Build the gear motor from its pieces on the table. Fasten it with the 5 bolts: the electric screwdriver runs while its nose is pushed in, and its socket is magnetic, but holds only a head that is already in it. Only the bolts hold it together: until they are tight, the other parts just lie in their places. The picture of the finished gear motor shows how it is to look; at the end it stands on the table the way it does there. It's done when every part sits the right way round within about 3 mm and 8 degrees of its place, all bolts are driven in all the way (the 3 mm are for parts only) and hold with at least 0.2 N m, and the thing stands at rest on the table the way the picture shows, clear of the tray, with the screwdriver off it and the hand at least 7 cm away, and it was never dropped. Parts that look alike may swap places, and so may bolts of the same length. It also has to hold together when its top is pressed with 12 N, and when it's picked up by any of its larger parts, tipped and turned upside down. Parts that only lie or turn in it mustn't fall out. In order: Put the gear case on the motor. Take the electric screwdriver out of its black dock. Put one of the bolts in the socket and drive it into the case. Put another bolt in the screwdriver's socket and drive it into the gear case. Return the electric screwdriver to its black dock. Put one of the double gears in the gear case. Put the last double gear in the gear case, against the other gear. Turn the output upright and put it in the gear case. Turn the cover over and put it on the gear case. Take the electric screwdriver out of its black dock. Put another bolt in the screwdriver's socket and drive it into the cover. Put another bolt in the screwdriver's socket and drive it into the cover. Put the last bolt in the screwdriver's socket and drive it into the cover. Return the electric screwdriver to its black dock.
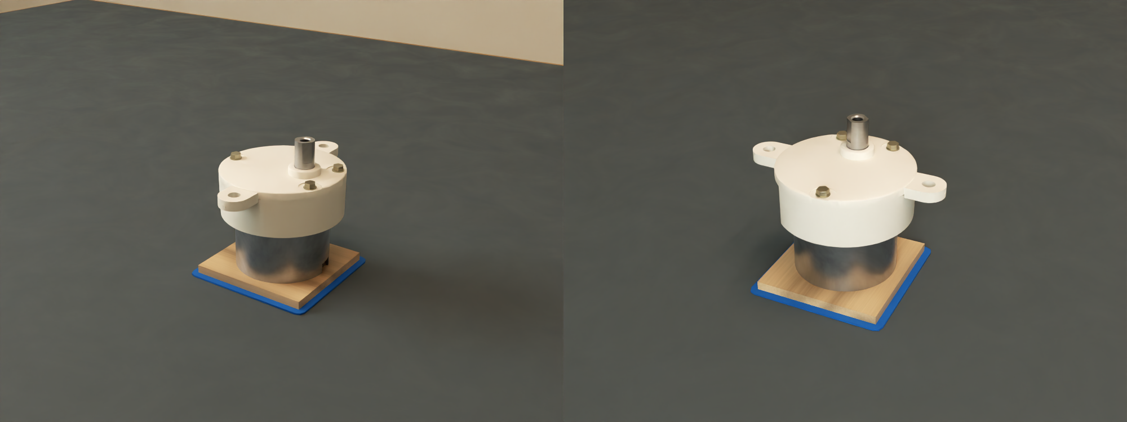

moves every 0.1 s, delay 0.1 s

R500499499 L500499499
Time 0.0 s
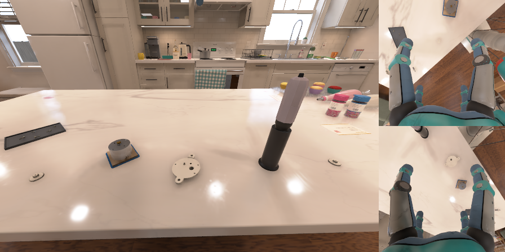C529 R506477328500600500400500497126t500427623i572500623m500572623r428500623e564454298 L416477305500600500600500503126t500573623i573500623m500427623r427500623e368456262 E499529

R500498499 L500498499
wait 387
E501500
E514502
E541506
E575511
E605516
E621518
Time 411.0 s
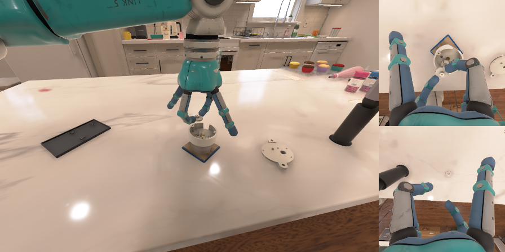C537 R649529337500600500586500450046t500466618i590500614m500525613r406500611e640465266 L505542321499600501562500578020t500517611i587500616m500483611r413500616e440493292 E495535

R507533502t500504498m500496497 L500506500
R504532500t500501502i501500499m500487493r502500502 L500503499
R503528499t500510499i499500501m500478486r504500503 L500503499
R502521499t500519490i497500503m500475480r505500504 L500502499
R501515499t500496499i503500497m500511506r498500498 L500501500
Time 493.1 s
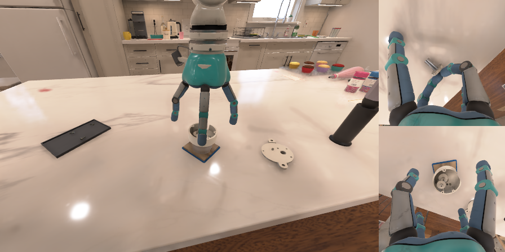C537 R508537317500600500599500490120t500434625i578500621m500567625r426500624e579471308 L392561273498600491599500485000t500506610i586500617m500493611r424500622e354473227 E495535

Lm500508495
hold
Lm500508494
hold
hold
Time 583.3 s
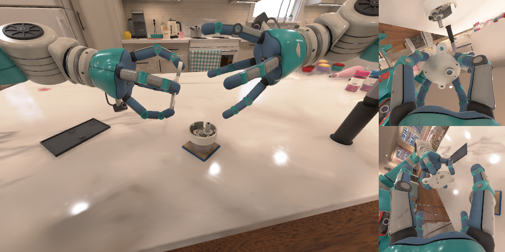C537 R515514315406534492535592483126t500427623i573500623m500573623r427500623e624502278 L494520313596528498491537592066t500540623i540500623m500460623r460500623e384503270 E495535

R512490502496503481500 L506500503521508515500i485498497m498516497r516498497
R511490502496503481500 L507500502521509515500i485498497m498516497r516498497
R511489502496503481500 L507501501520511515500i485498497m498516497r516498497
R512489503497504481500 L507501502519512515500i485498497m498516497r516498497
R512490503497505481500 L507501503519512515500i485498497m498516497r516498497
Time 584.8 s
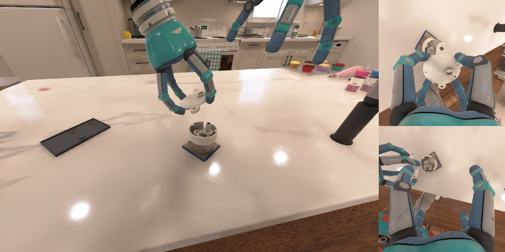C537 R539502321486599499588512454121t500432625i567500625m500567625r433500625e613454295 L504526319539592499574469560066t500540623i540500623m500460623r460500623e416467295 E495535

R542489504501504486500t500507501i490500502m500490502r510500502e512484488 L508502502508521515500i485498497m498516497r516498497
R547491503501502492500t500505501i491500501m500492501r508500501 L509502502507521515500i485498497m498516497r516498497
R549492503500501496500t500502500i497500500m500497500r503500500 L508501502505522515500i485498497m498516497r516498497
R550492504t500504500i494500500m500494500r506500500 L508502502504522515500i485498497m498516497r516498497
R550492504t500503499i498500499m500497499r503500499 L507504502503520514500i485498497m498516497r516498497
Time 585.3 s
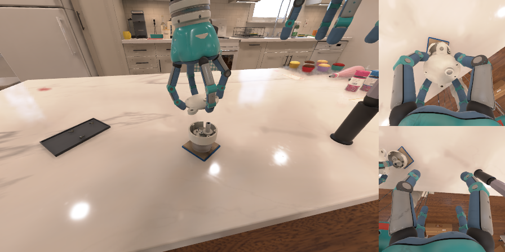C537 R564498324500600500587500450099t500441626i553500627m500553627r447500627e624449285 L507528321511599500597489521066t500540623i540500623m500460623r460500623e434462297 E495535

R550492504t500505499i494500499m500494499r506500499 L505508501502516510500i485498497m498516497r516498497
R549492504t500504498i497500498m500497498r503500498 L503514500501510506500i485498497m498516497r516498497
R549491505t500507499i493500498m500493498r507500498 L501514500500504503500i485498497m498516497r516498497
R550491506t500506499i495500498m500495498r505500498 L500511500500501501500i485498497m498516497r516498497
R549491506t500510498i490500497m500490497r510500497 L500506500i485498497m498516497r516498497
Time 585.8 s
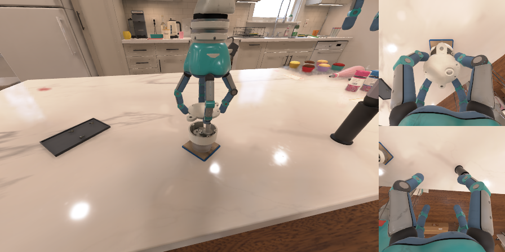C537 R591494327500600500587500450081t500450625i545500625m500545625r455500625e636448270 L509535321500600500600500504066t500540623i540500623m500460623r460500623e443465296 E495535

R546491505t500511498i490500497m500490497r510500497 L500504499i485498497m498516497r516498497
R538492504t500513498i487500497m500487497r513500497 L500503499i485498497m498516497r516498497
R528494503t500499500i505500500m500505500r495500500 L501503498i485498497m498516497r516498497
R515496502 Li485498497m498516497r516498497
L500499499i485498497m498516497r516498497
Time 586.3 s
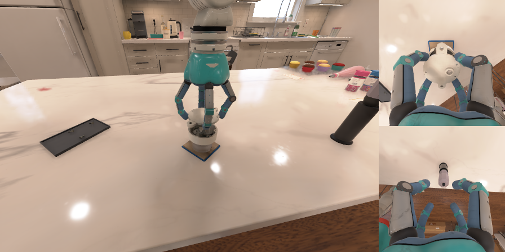C537 R609491329500600499587500450068t500458623i540500623m500539623r461500623e639447264 L509538321500600500600500505066t500540623i540500623m500460623r460500623e443467296 E495535

R500498499t500498500 Li485498497m498516497r516498497
Li485498497m498516497r516498497
Li485498497m498516497r516498497
Li485498497m498516497r516498497
Li485498497m498516497r516498497
Li485498497m498516497r516498497
Li485498497m498516497r516498497
Li485498497m498516497r516498497
Li485498497m498516497r516498497
Li485498497m498516497r516498497
Li485498497m498516497r516498497
Li485498497m498516497r516498497
Li485498497m498516497r516498497
Li485498497m498516497r516498497
Li485498497m498516497r516498497
Li485498497m498516497r516498497
Li485498497m498516497r516498497
Li485498497m498516497r516498497
Li485498497m498516497r516498497
Li484498497m498516497r516498497
Li484498497m498516497r516498497
Li485498497m498516497r516498497
Li485498497m498516497r516498497
Li485498497m498516497r516498497
Li485498497m498516497r516498497
Li485498497m498516497r516498497
Li485498497m498516497r516498497
Li485498497m498516497r516498497
Li485498497m498516497r516498497
Li485498497m498516497r516498497
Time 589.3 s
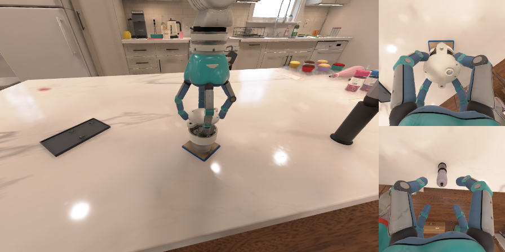C537 R609491329500600500587500450074t500456623i543500623m500543623r457500623e639447264 L509538321500600500600500505066t500540623i540500623m500460623r460500623e443467296 E495535

Li485498497m498516497r516498497
Li485498497m498516497r516498497
Li485498497m498516497r516498497
Li485498497m498516497r516498497
Li485498497m498516497r516498497
Li485498497m498516497r516498497
Li485498497m498516497r516498497
Li485498497m498516497r516498497
Li485498497m498516497r516498497
Li485498497m498516497r516498497
Li485498497m498516497r516498497
Li485498497m498516497r516498497
Li485498497m498516497r516498497
Li485498497m498516497r516498497
Li485498497m498516497r516498497
L500500499i485498497m498516497r516498497
L500502500i485498497m498516497r516498497
L501504500i485498497m498516497r516498497
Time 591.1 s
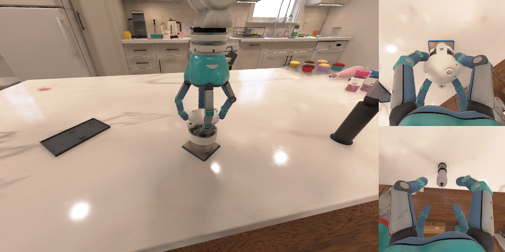C537 R609491329500600500587500450074t500456623i543500623m500543623r457500623e639447264 L509538321500600500600500505066t500540623i540500623m500460623r460500623e443467296 E495535

L501504499i485498497m498516497r516498497
L500502499i485498497m498516497r516498497
L499501499i485498497m498516497r516498497
Li485498497m498516497r516498497
L500500500500499499500i485498497m498516497r516498497
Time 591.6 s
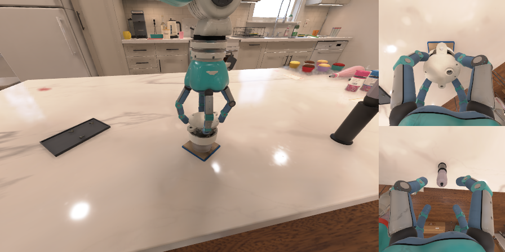C537 R609491329500600500587500450074t500456623i543500623m500543623r457500623e639447264 L509540321500600500600500504066t500540623i540500623m500460623r460500623e443468296 E495535

L501500500i485498497m498516497r516498497
L500500499i485498497m498516497r516498497
L500501498i485498497m498516497r516498497
L499502499i485498497m498516497r516498497
L500503499i485498497m498516497r516498497
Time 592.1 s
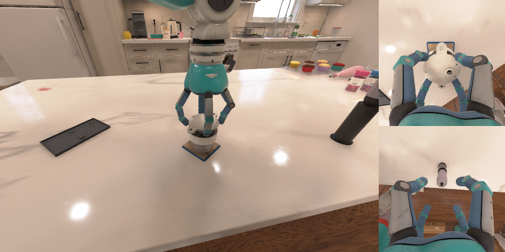C537 R609491329500600500587500450074t500456623i543500623m500543623r457500623e639447264 L509542321501600500600499505066t500540623i540500623m500460623r460500623e443469296 E495535

L500503499i485498497m498516497r516498497
L500503499i485498497m498516497r516498497
L500503500i485498497m498516497r516498497
Li485498497m498516497r516498497
L501500499i485498497m498516497r516498497
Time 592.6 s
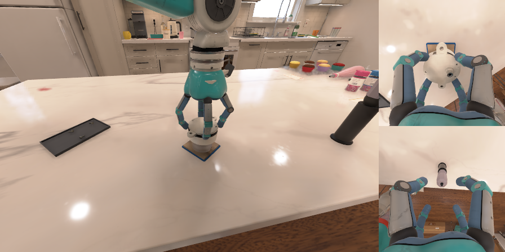C537 R609491329500600500587500450074t500456623i543500623m500543623r457500623e639447264 L509544321501600500600499505066t500540623i540500623m500460623r460500623e443471296 E495535

Li485498497m498516497r516498497
L500500499i485498497m498516497r516498497
L500500499i485498497m498516497r516498497
L501500499i485498497m498516497r516498497
L501500499i484498497m498516497r516498497
